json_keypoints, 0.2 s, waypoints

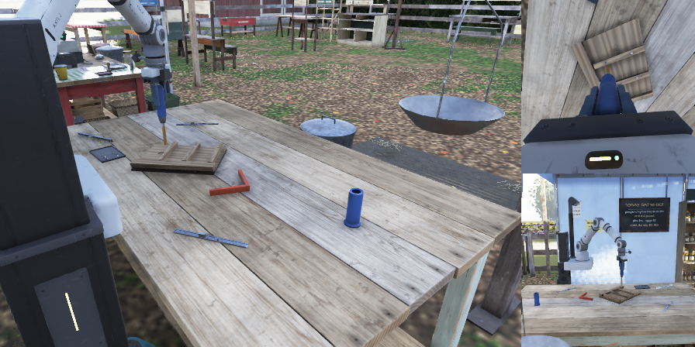R 476 -467 243, 0 0 -100, 52 -86 0, 32. Base. Camera -785 11 578, 72 -53 -44, -59 -80 0
{"arm": {"points": [475.4, -467.4, 362.9, 462.5, -445.1, 242.9, 489.3, -489.3, 243.0]}, "base": [0.0, 0.0, 0.000]}

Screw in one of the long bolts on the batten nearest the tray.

{"arm": {"points": [488.2, -453.3, 359.0, 483.9, -444.2, 239.1, 494.2, -461.3, 239.0]}, "base": [0.1, 0.0, 0.000]}
